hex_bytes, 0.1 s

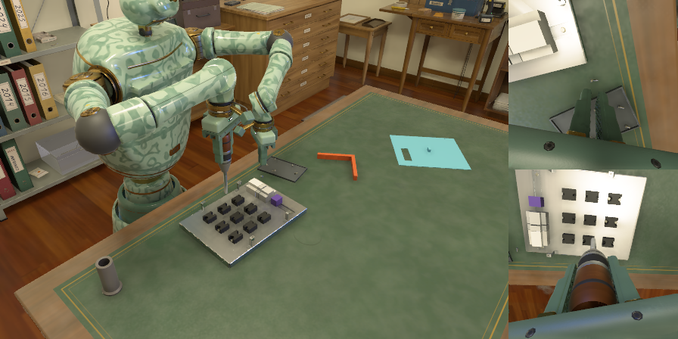R -82 541 859, 0 100 0, -45 0 -89, 38. L 22 704 1078, 0 100 0, -30 0 95, 8. Base. Camera 775, 0 57 82, 100 1 0

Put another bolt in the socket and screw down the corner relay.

800800800800800800BF980380C80E7F5806649EB0800800800
